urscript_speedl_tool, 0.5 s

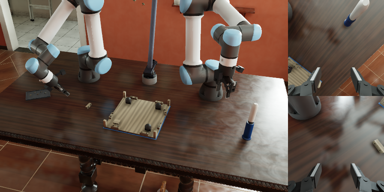R -483 1001 1528, 41 84 36, 66 0 -75, 62. L 380 779 1198, 0 100 1, 43 1 -90, 63. Camera 1075, 0 56 83, 100 -1 0

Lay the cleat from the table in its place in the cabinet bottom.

speedl(in_tool([0.021, 0.059, 0.016, 0.41, 0.15, -0.56]), a=5) # right
rq_move(69) # right
speedl(in_tool([0.000, 0.000, 0.000, 0.00, 0.00, 0.00]), a=5) # left
rq_move(68) # left
